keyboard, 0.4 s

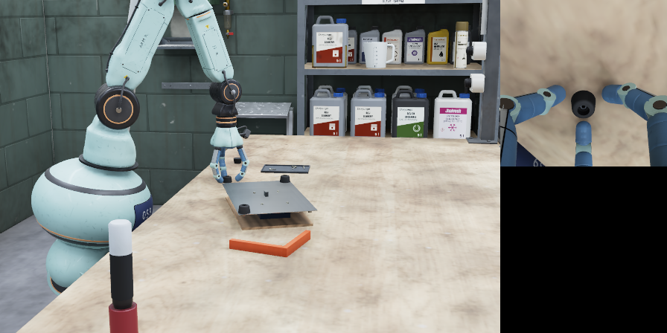R -72 467 2027, 0 100 0, 34 0 -94, 44, tips 0 -30 146, 26 15 146, -26 15 147. Base. Camera 1244, 0 21 98, 100 1 0

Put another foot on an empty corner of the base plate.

> x15 thumb 0 6 0 index -5 -2 0 middle 5 -4 0
